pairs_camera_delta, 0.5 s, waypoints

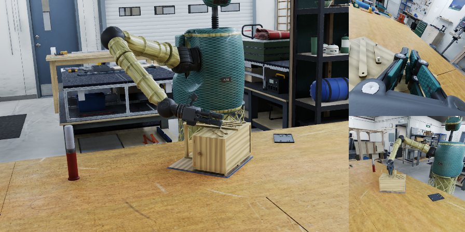R 184 15 1768, 94 22 -27, -30 12 -95, 6. Base. Camera 626, -5 -97 -22

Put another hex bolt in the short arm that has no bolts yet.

position x=+1 y=+2 z=+0 grip=-6 | base forward=+0 left=+0 turn_left=+0.0
